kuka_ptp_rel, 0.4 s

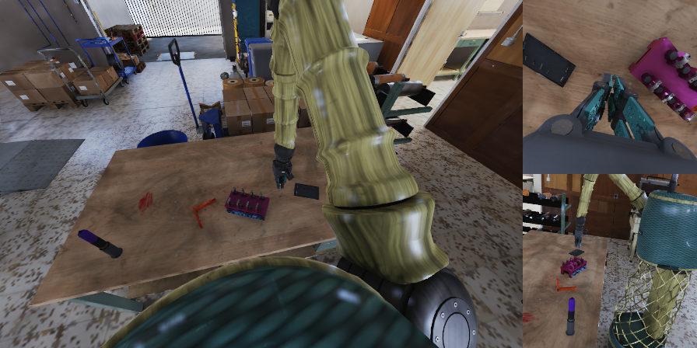R joints 131 7 -15 121 43 -11 -39, 593 -382 930, 4 -1 -100, 31 95 0, 6. Torso joints 767. Base. Head -27 47. Camera 122 -36 1615, 61 -31 -73, -45 -89 0

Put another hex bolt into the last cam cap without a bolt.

PTP_REL {A1 -4.73, A2 -13.03, A3 -0.50, A4 -9.84, A5 -10.75, A6 -24.04, A7 10.63}
